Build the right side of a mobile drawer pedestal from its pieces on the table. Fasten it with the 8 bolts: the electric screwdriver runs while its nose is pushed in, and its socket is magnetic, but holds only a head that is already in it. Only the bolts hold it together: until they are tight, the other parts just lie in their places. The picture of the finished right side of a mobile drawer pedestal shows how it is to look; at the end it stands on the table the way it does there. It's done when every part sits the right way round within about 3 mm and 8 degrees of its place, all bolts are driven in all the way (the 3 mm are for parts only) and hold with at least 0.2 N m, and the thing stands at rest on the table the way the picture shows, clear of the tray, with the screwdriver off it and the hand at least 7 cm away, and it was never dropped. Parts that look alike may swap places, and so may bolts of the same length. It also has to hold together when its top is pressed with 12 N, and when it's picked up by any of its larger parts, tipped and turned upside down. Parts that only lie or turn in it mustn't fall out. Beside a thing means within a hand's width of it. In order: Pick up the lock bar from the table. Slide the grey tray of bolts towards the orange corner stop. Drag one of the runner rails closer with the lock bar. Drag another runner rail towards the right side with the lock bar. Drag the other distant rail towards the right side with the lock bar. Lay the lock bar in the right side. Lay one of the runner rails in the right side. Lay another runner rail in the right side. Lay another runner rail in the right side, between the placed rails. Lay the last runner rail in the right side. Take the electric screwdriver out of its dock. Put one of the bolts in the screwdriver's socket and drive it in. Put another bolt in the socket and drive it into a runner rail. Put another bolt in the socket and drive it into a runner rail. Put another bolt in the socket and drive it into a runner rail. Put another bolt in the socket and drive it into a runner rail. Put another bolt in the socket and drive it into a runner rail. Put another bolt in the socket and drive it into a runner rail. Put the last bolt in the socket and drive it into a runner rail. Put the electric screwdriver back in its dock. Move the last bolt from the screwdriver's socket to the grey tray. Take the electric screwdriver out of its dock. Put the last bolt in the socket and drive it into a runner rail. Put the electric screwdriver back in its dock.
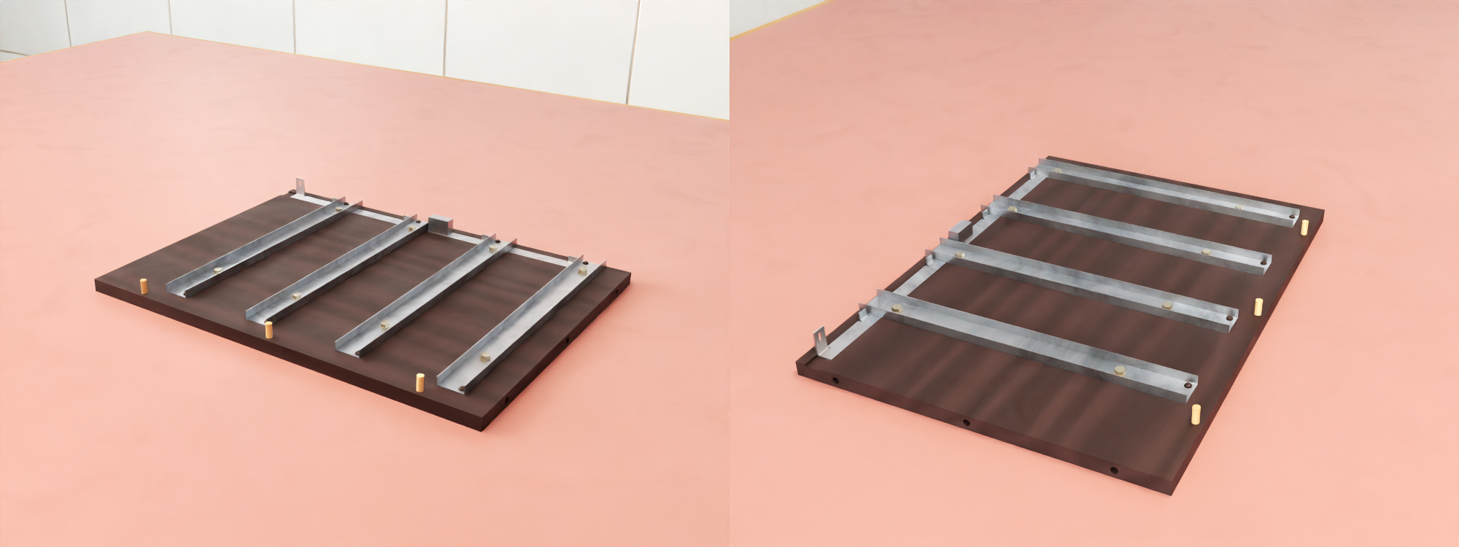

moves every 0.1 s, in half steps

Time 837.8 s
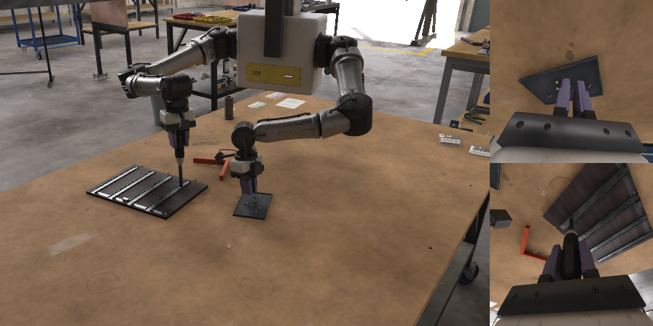C525 R451634570500600500413500451027e405602637 L504666554510599490568501573010e581603562

hold
hold
hold
hold
hold
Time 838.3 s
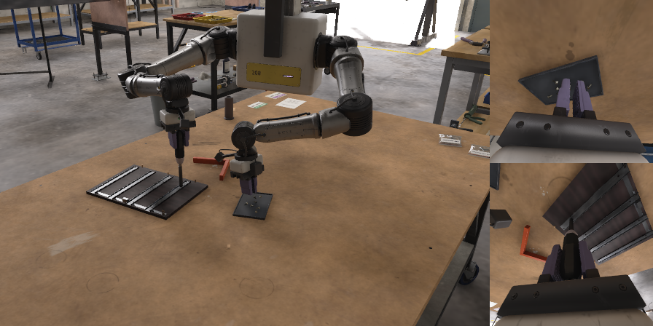C525 R451634570500600500413500451027e405602637 L504666554510599490568501573010e581603562

hold
hold
hold
hold
hold
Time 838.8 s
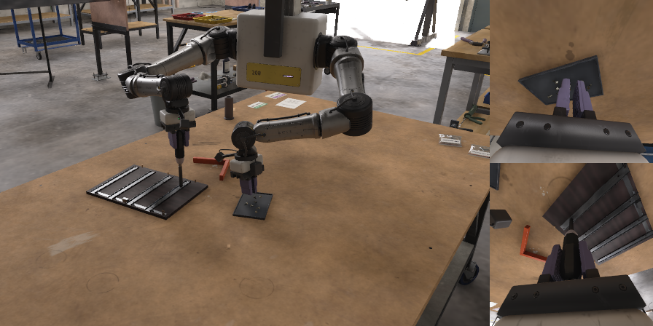C525 R451634570500600500413500451027e405602637 L504666554510599490568501573010e581603562

hold
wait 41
R500508500
hold
R500508500
R500508500
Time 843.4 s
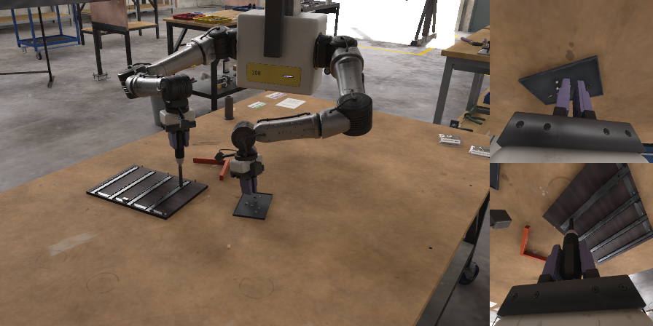C525 R451634570500600500413500451027e405602637 L504666554510599490568501573010e581603562

R500510500
hold
hold
hold
hold
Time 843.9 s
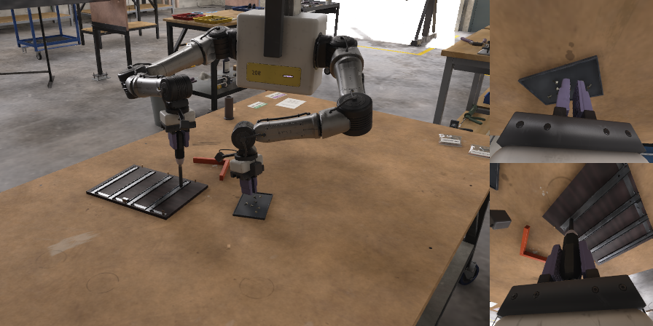C525 R451635570500600500413500451027e405603637 L504666554510599490568501573010e581603562

hold
hold
hold
hold
hold
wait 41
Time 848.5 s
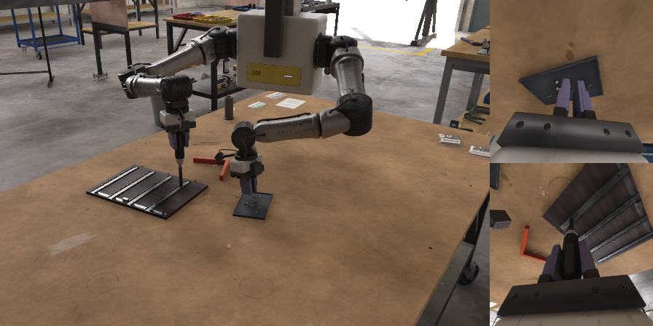C525 R451635570500600500413500451027e405603637 L504666554510599490568501573010e581603562

hold
hold
hold
hold
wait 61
L500502500502500501500
